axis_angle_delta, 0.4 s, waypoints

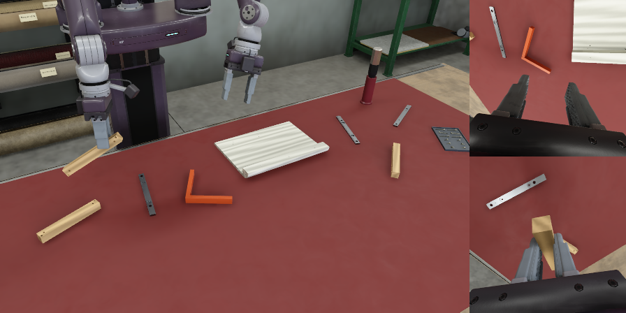R 504 -258 980, 14 -6 -99, 91 -38 15, 21. L 503 116 1014, 18 -32 -93, 29 92 -26, 56. Base. Camera 1404 -386 1543, -71 40 -58, 48 88 1

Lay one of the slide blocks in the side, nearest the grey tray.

right position: -0.7 9.3 -0.9; rotation: 0.70 0.09 -0.71 32.0; gripper: 0.0
left position: -3.5 -1.9 -1.5; rotation: -0.71 -0.21 -0.67 16.6
base: 0.0 0.0 0.0
